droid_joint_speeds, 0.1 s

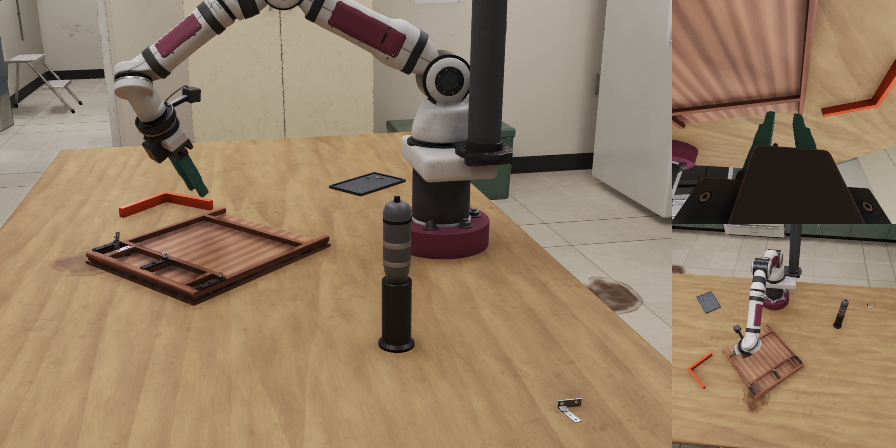R joints 3 54 72 -52 90 -51, 423 -121 855, -33 -40 -86, 56 -81 16, 24. Camera 360 1285 1254, -13 -94 -33, -99 14 -2

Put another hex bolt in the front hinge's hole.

[0.13, -0.05, 0.55, -0.58, 0.13, 0.24, 0.70]
